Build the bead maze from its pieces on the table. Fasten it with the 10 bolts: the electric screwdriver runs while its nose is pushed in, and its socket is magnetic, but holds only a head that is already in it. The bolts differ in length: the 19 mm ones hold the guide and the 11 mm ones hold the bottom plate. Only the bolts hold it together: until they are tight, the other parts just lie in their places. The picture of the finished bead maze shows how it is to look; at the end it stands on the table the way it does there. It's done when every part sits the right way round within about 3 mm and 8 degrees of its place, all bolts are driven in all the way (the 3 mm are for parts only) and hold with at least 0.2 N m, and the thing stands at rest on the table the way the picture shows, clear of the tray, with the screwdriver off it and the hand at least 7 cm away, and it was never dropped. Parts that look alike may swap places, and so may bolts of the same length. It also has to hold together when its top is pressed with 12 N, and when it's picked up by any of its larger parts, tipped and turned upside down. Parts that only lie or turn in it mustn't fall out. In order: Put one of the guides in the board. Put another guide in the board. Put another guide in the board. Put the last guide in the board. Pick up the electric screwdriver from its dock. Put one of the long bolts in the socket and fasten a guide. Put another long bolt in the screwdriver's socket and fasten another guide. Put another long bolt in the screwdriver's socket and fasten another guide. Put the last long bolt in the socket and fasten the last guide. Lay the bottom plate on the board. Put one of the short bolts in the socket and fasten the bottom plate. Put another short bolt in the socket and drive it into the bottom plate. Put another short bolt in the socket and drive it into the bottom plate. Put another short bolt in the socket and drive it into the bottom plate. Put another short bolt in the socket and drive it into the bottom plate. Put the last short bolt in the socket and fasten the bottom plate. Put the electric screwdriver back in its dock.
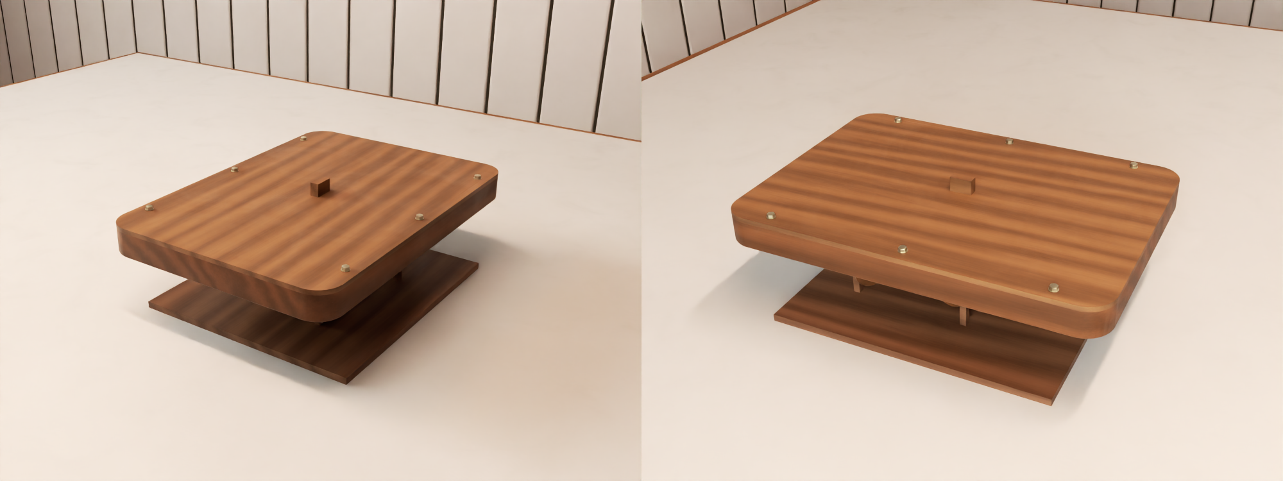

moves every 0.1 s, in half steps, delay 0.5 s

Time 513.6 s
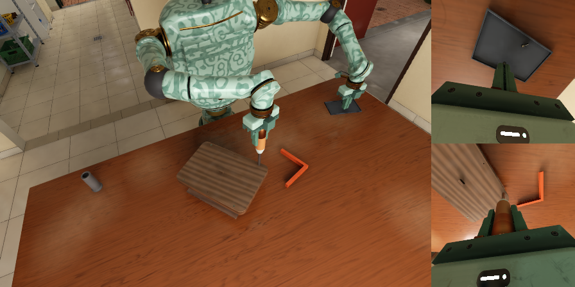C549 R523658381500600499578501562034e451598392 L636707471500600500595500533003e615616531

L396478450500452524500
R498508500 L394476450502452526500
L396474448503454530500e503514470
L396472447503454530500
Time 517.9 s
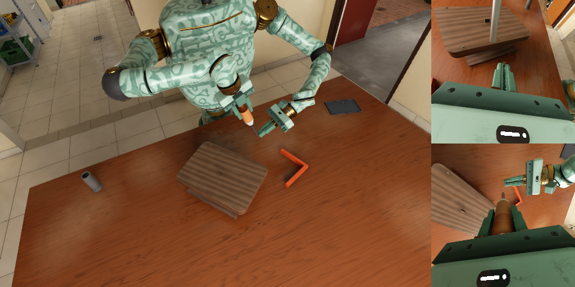C549 R512641400533593514584464540034e421595389 L525683411420550467462501592003e603648494

hold
hold
hold
hold
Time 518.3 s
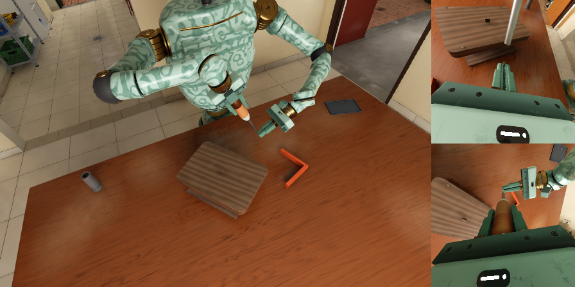C549 R508640405539591516584458535034e415596389 L525684411420550467462501592003e603648494

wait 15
L498498502
L494488499
L488476495
L487470493
L489474493
L490478497
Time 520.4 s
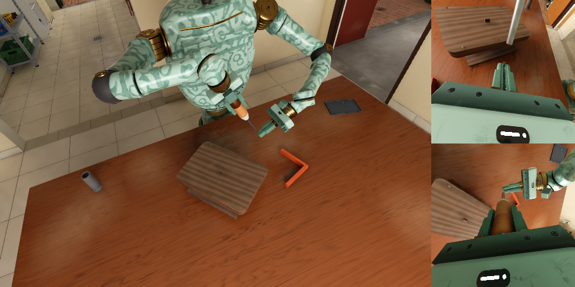C549 R508640405539591516584458535034e415596389 L525683411420550467462501592003e603648494

L490482499
L492486499
L494488499
hold
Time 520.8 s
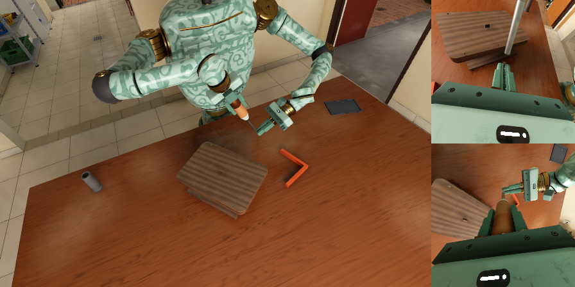C549 R508640405539591516584458535034e415596389 L523679410420550467462501592003e603647492

L498494500
hold
R500500502 L500494498
L500494500
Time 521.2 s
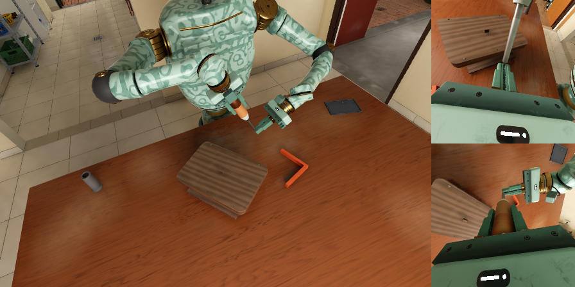C549 R508640405539591516584458535034e415596389 L522676410420550467462501592003e603645490

L500494502
L498494504
L496496504
L494496501
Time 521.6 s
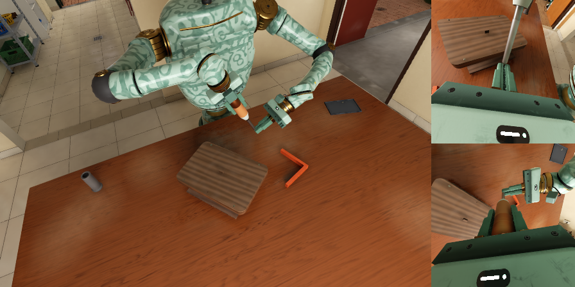C549 R508640405539591516584458535034e414596389 L522675409420550467462500593003e603645490

hold
L494492499
L494488497
L494486497
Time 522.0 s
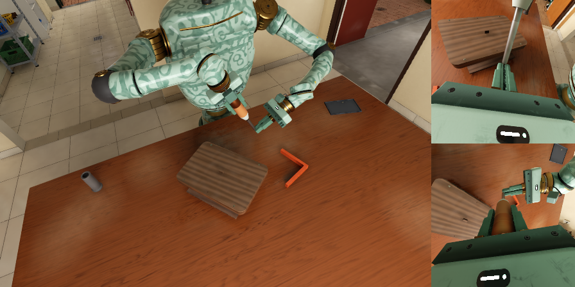C549 R508640405539591516584458535034e414596389 L522675410420550467462501592003e603645490

L496486498
hold
L496492500
hold
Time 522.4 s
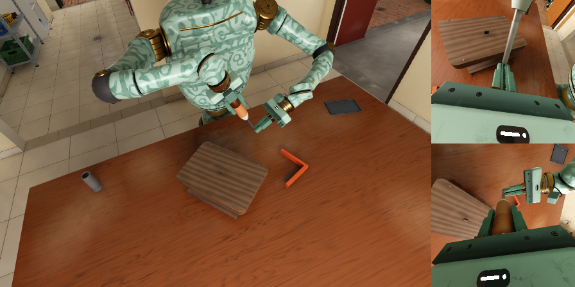C549 R508640405538591516584459536034e415596389 L521674410420550467462501592003e603644490

L496494502
L496496500
L498500502
L500502500
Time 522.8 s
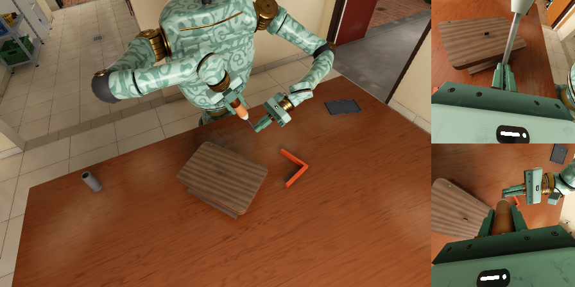C549 R508640405538591516584459536034e414596389 L521673409420551467462500593003e603644489

L502502498
hold
hold
hold
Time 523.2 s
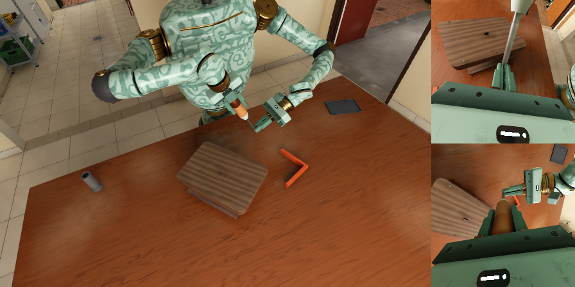C549 R508640405538591516584459536034e415596389 L521674410420550467462500593003e603644489

hold
hold
hold
hold
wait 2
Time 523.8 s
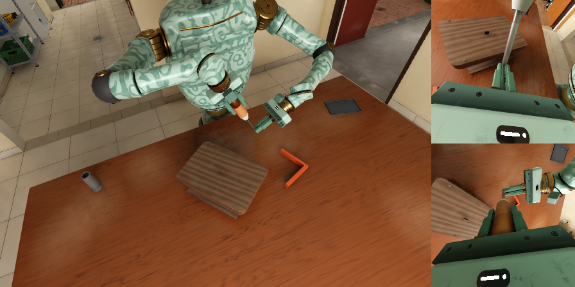C549 R508640405538591515584459536034e414596389 L521674409420550467462500593002e603644490

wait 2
L498498500500500500515
L498498500500500500508
L498498502500500500497
L500500502500500500497
L504498502
L516492505500500500497
R495496493 L523486510
R480498476497500508500 L529484513498500500508
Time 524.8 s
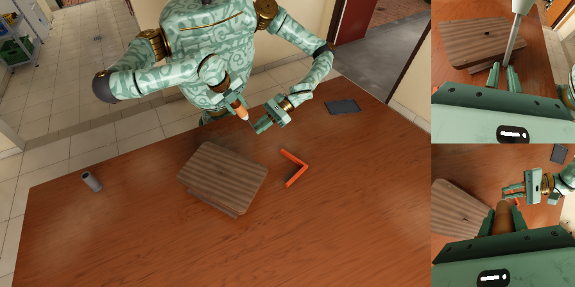C549 R508641405539591515584458535034e415597389 L521674409420550467462500593011e603644489

R464498455492500517500 L533486517500500498515
R454494436492500519500 L534494519505500494500
R443490421492500521500 L542500526507498489497
R434490412490500521500 L559504539510498483500
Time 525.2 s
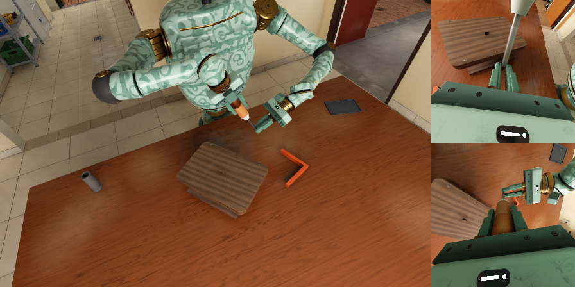C549 R509640405541590516583456535034e414597389 L523673410420550467462500593011e604643491

R434490410488500523500 L576504553514498479497
R436492410490500523500 L587504558516498475500
R438492406490500523500 L591506560516496475497
R435494402488500527500 L593510561516496473500
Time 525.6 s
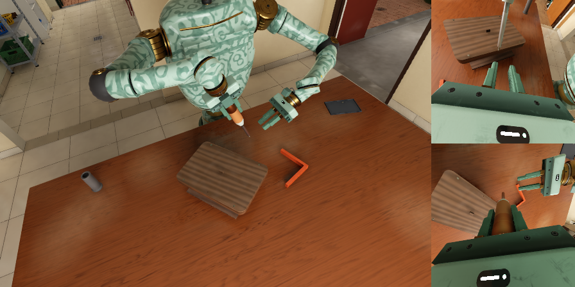C549 R501640394530595513587467537034e412594390 L530671413421553467461500592024e608639496

R440502410488500525500 L589514560516494475497
R452516427493502515500 L589518560516492475500
R466528449 L591522560518492478500
R479528468498500502500 L591524556518490478500
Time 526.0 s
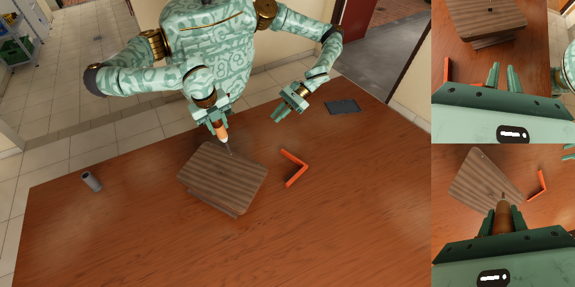C549 R490639378516598507590483539034e410591391 L543672422430565471460498591018e613631504

R487522483 L593524557518490478500
R495514493 L593526559516490477500
R496510500 L591528562516490477503
L591530564514488479500
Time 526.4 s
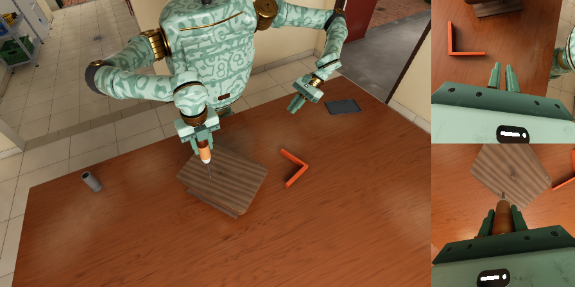C549 R478641359500600501592499539034e413590391 L562675435444579476454495589012e616622517

L589532562512488479497
L587530560512490479500
L585530558514488481500
L589530558512488481500
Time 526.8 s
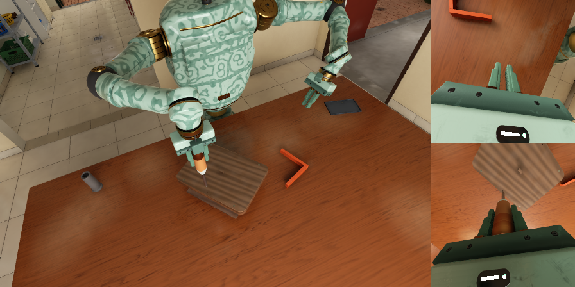C549 R475646355500600500592500539034e412594390 L584681448460590483446492584012e615614529

L591530560512488481500
L589530560510488483500
L589532558507488485503
L591532558507488485500
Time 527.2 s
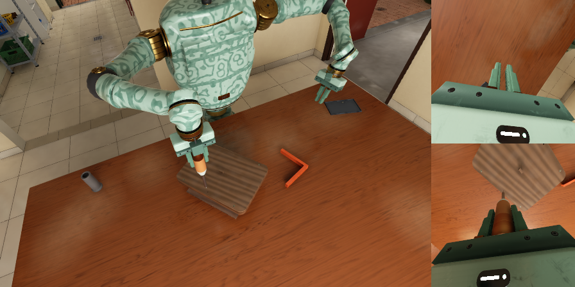C549 R475647355500600500592500539034e412594390 L602687461475596489438493578012e614609536

L585530556507488485500
L574528547505488484497
L559528537505490488500
L542530528503494492500
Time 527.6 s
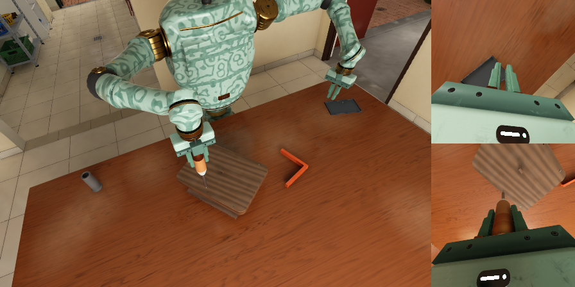C549 R475647355500600500592500539034e412594390 L620694474487599495431495572012e613606540

L526532518
L513534511
L504530504
L500518502500500500503
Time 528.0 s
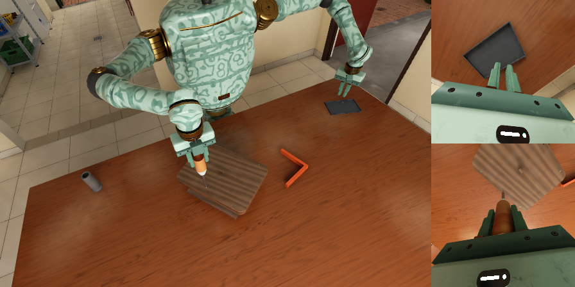C549 R475647355500600500592500539034e412594390 L637700484497600499425499566012e613606540

hold
hold
L500498500500500500497
L500498500
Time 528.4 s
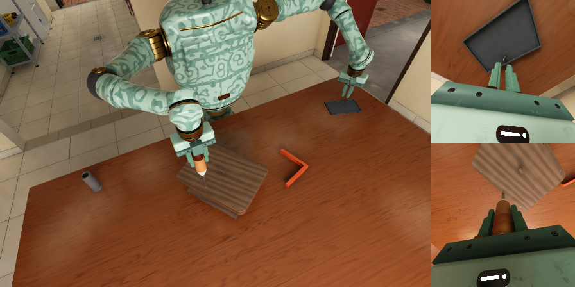C549 R475647355500600500592501539034e412594390 L642707488499600500424500564012e613609538

hold
hold
hold
hold
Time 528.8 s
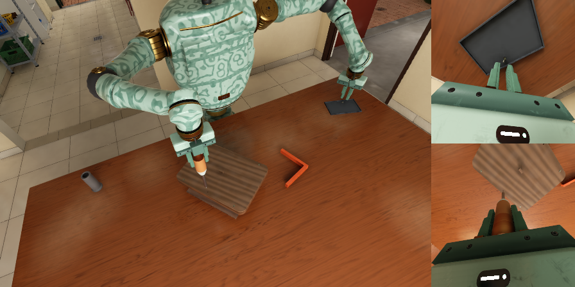C549 R475647355500600500592501539034e412594390 L642709488499600500423499564015e613610538

L500498500500500500503
hold
hold
L498500502500500500497
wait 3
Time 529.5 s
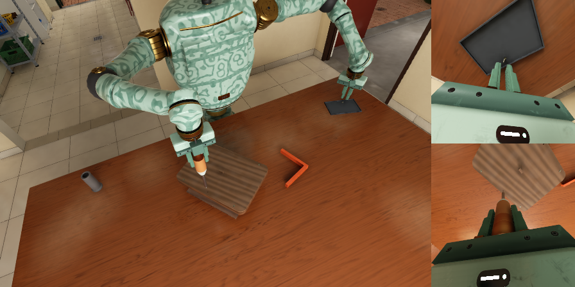C549 R475647355500600500592501539034e412594390 L642709488499600500423499564015e613610538

hold
hold
L500500500500500500503
hold
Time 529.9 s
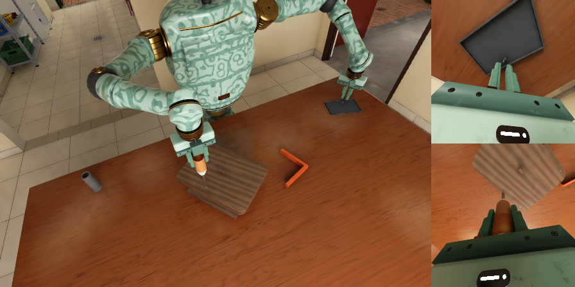C549 R475647355500600500592501539034e412594390 L642709488499600500423499564012e613610538

L500498502500500500497
L500498502
hold
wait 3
L498500500
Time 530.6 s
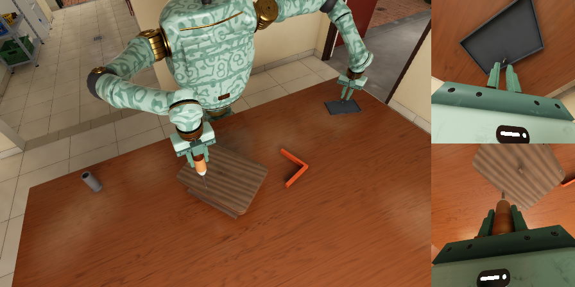C549 R475647355500600500592501539034e412594390 L642709488499600500423499564012e613610538

R500506500 L493504493498504498503
R500518502 L487508485498506498500
R500524502 L484512482500508500500
R498520500 L485512485500508500497
R498514500 L489512491
R498508500 L494512497
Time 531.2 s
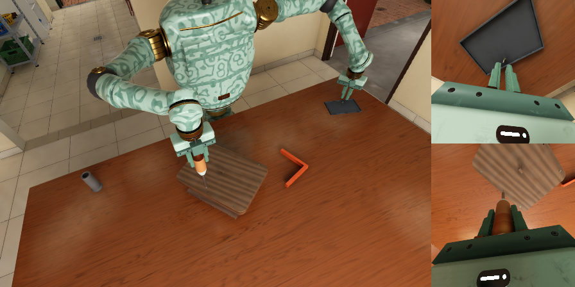C549 R475647355500600500592501539034e412594390 L642709488499600500424499564012e613610538

R500504500 L498512502
R500502500 L500510502
R500502502 L500506502
R500502502 L500502502500500500497
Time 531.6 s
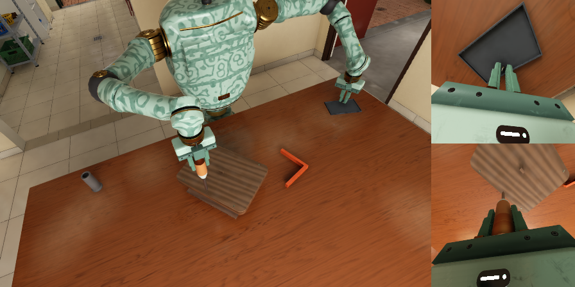C549 R474652354500600500592500539034e412597390 L639712484500600500427500569012e614612536

R500502500
R500502500 L498498500500500500497
R500502500
R500502502
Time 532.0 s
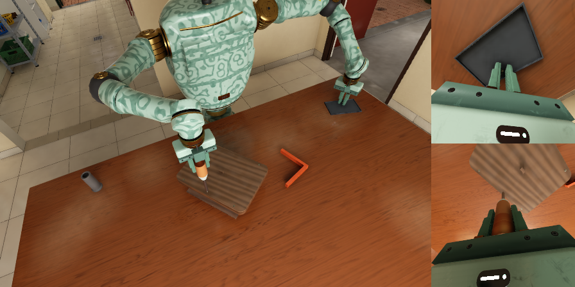C549 R475654354500600500592501539034e412598390 L639714484500600500427500569012e614613535

L500500498
L499500492
L497500488
L497500488
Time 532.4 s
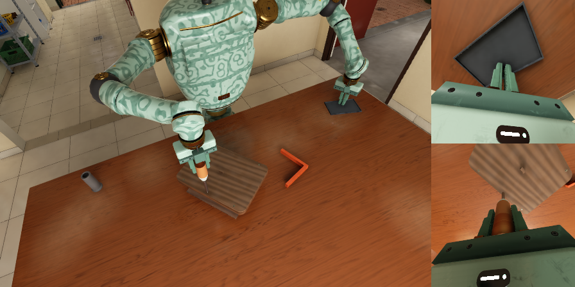C549 R475655354500600500592500539034e412598390 L639714484500600500427500569007e614613535

L499500492
L500500498500500500504
L500500500
hold
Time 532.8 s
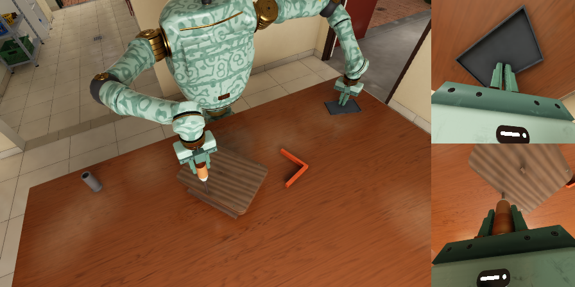C549 R475655354500600500592501539034e412599390 L638714483500600500427500569007e614614534

hold
L500498502
L504498504
L507498509
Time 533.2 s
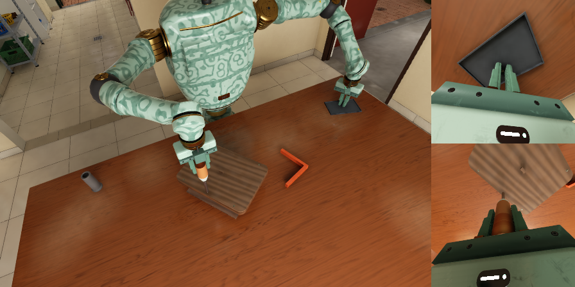C549 R475655354500600500592501539034e412599390 L638714481500600500427500569011e614615534

L509498513
L509498513
L509500511
L511500511
L507500509
hold
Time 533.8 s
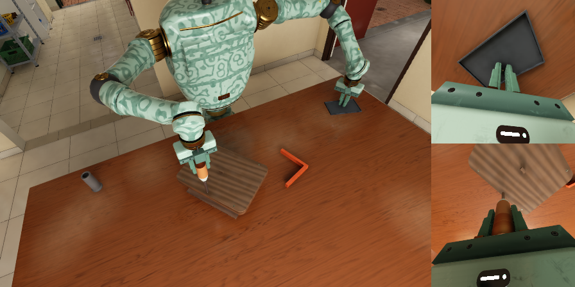C549 R475655354500600500592500539034e412599390 L639714482500600500427500569011e614614534

hold
hold
hold
hold
